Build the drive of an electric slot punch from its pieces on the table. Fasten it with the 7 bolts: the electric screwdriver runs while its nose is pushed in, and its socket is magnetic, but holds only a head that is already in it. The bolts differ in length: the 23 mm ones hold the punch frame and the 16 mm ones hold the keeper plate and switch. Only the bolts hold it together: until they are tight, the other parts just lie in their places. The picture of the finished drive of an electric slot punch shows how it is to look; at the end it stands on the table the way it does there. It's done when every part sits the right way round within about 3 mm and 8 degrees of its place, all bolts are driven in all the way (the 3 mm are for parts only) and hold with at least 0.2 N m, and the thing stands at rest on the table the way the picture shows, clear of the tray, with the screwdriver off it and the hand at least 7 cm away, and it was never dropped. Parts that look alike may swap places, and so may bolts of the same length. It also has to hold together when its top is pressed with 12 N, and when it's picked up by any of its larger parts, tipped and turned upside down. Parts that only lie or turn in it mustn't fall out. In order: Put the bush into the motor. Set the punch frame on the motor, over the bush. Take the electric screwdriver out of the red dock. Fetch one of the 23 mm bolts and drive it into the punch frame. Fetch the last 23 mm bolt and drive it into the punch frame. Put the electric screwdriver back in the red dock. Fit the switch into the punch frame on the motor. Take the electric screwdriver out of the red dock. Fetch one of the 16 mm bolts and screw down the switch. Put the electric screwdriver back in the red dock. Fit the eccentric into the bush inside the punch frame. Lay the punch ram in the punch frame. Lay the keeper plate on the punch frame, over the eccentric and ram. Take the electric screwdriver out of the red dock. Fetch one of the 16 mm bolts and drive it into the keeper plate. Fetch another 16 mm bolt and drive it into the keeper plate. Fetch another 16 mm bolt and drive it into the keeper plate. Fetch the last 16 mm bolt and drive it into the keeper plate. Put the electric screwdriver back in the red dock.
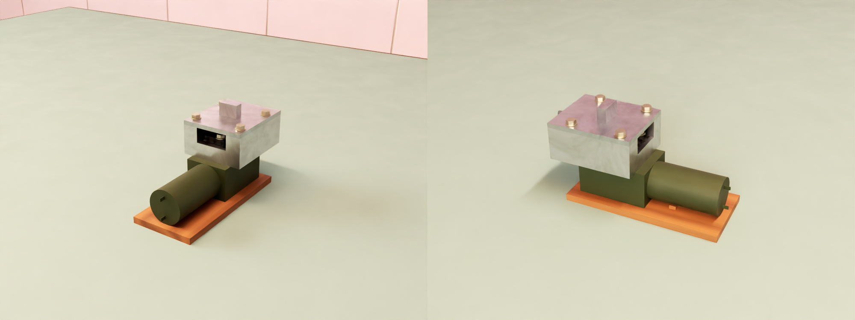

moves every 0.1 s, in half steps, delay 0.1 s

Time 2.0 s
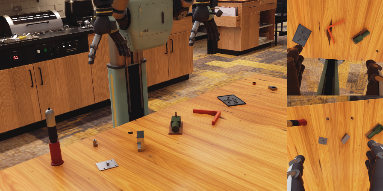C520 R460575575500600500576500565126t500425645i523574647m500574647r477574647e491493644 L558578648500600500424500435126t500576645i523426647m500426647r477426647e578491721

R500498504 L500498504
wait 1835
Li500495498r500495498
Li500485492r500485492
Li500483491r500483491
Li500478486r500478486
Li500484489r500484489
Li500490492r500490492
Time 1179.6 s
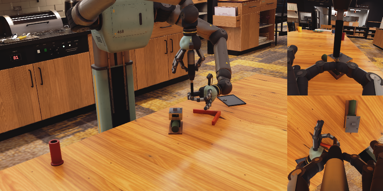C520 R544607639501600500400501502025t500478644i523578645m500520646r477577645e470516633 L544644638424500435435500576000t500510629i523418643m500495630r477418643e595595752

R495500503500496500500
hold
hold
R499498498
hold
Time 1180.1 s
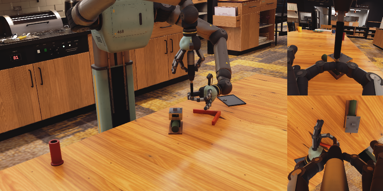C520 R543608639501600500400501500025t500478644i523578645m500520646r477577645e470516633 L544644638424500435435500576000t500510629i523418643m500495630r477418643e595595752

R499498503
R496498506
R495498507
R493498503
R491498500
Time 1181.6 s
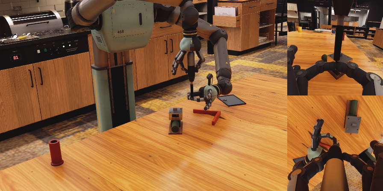C520 R543609639501600500400501497025t500478644i523578645m500520646r477577645e470517633 L544644638424500435435500576000t500510629i523418643m500495630r477418643e595595752

R496498500500496500500
R496498502500508500500
R498498501500516500500
R498498501500518500500
R496498502
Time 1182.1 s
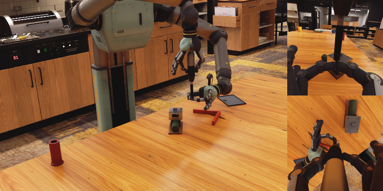C520 R543609639501600500400501502025t500478644i523578645m500520646r477577645e470517633 L544644638424500435435500576000t500510629i523418643m500495630r477418643e595595752

R496498502500496500500
R496498500500490500500
R496498500500492500500
hold
hold
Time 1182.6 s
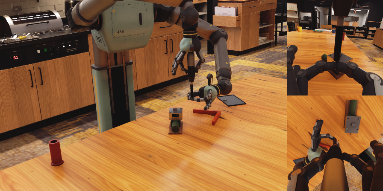C520 R543609639500600500400500500025t500478644i523578645m500520646r477577645e470518633 L544644638424500435435500576000t500510629i523418643m500495630r477418643e595595752

R496496502
hold
hold
Re503540483
R496494502e502534486
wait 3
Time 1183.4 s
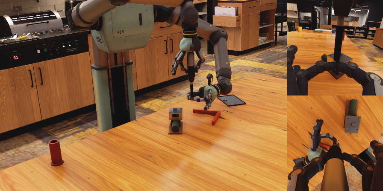C520 R543609639501600500400501499025t500478644i523578645m500520646r477577645e470522630 L544644638424500435435500576000t500510629i523418643m500495630r477418643e595595752

hold
R496494502
hold
hold
hold
L498498501
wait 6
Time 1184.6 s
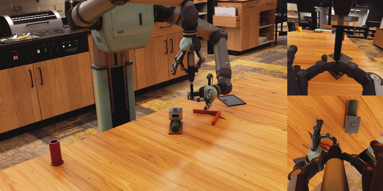C520 R543609639501600500400501499025t500478644i523578645m500520646r477577645e470522631 L544644638424500435435501576000t500510629i523418643m500495630r477418643e595595752

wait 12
Lm500503498
hold
hold
hold
hold
hold
hold
hold
hold
hold
hold
Lm500502499
Lt500499500m500501500
Lt500501500m500499500
hold
Lt500502500m500498500
Lt500502500m500498500
Lt500504500m500496500
Lt500507500i500490494m500491500r500490494
Li500485491r500486492
Lt500503500i500485490r500485490
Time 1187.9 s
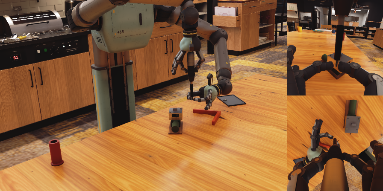C520 R543609639500600500400500499025t500478644i523578645m500520646r477577645e470522631 L544644638424500435435500576010t500516629i523413640m500488630r477413640e595595752

Li500490493r500489492
Li500493495r500496496
Lr500496497
Li500498498r500496496
L499498503r500497498
L503500505i500498498r500496496
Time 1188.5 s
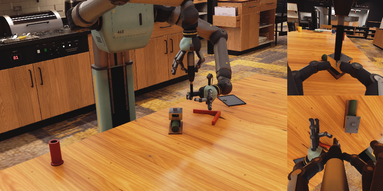C520 R543609639500600500400500499025t500478644i523578645m500520646r477577645e470522631 L544644638424500435435500576016t500518629i523399631m500484630r477402633e595595752

R495496498e499494503 L507500510i500497497
R489496492 L514502515r500497497
R481496478e484486494 L520502519
R465496459e469472491 L516502515
R451496444e460468486 L507500505i500496496
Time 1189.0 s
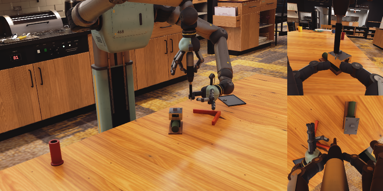C520 R542609636500600500400500499025t500478644i523578645m500520646r477577645e468520630 L547645641424500435435500576016t500518629i523400632m500484630r477398629e595594754

R448498434 L499500494501502497500
R452504439 L493500477504504494500
R467514460501500502500 L489504450508506489500
R480520481 L487506426511508486500
R491516495 L482508413511510481500
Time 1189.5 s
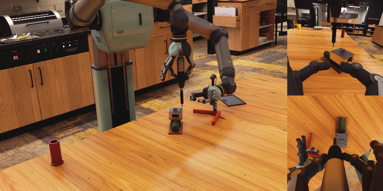C520 R530611621500600501400500500025t500478644i523578645m500520646r477577645e458516624 L547646636422505437437501578016t500518629i523400631m500484630r477398629e595593748

R496508500 L476510405512512479500e486480384
L474510401514512478500
L473510402515512480500
L463510414515512480500
R496496502 L447510428514510478500
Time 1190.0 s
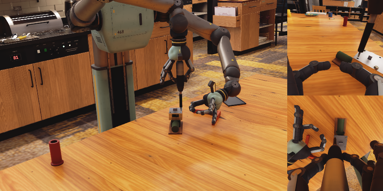C520 R529614620500600501400500500025t500478644i523578645m500520646r477577645e458518623 L542650610418526448447501585016t500518629i523400631m500484630r477398629e590589718

L430508443512510479500
L425510461511510481500
L438518472508508485500
L460524482506504490500
L479528494504502494500
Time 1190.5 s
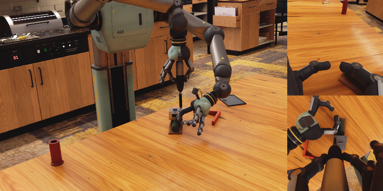C520 R529613620500600501400500500025t500478644i523578645m500520646r477577645e458518623 L525654595420544460456500590016t500518629i523400631m500484630r477398629e578583696

L492524502
L498518505502500499500
L498512505
L498512505
L499512507
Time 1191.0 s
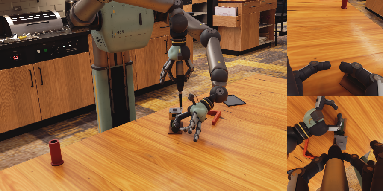C520 R529613621500600501400500500025t500478644i523578645m500520646r477577645e457518623 L523659594420547462457499590015t500517629i523400631m500484630r477398629e573585693

hold
Lt500501501
hold
Lt500502501
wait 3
Lt500502502
hold
hold
L498512505499500498500
Lt500502502
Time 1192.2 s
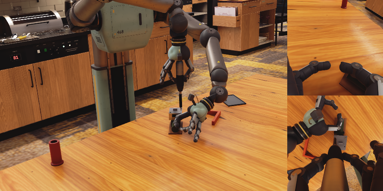C520 R529614621500600501400500500025t500478644i523578645m500520646r477577645e458518623 L523659594420547463457498590015t500517629i523400631m500484630r477398629e573585692

hold
hold
L499512507t500502502
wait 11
Lt500503502
hold
hold
hold
hold
hold
hold
hold
hold
Lt500502501
hold
hold
hold
hold
hold
hold
hold
hold
hold
hold
Lt500502502
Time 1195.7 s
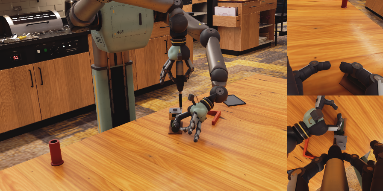C520 R529613621500600501400500500025t500478644i523578645m500520646r477577645e458518623 L523659594420548463457498590016t500518629i523400631m500484630r477398629e573585692

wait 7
Rt500527488
Lt500503502
hold
hold
hold
Rm500459476
hold
hold
hold
hold
Lt500502502
hold
hold
hold
hold
R498500501
R496506500
R496508500 Lt500502501
R496504502
